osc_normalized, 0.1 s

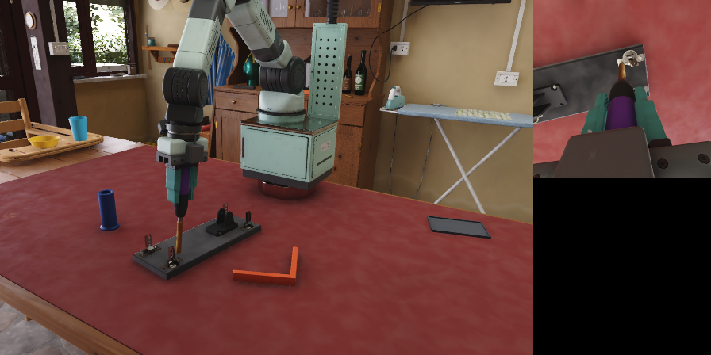R 550 31 929, 11 -2 -99, 98 -16 11, 30. Camera 1125 572 1240, -82 -47 -33, -51 86 2

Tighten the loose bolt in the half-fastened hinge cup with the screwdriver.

[-0.003, -0.001, -0.012, -0.004, -0.007, -0.001, 0.99]
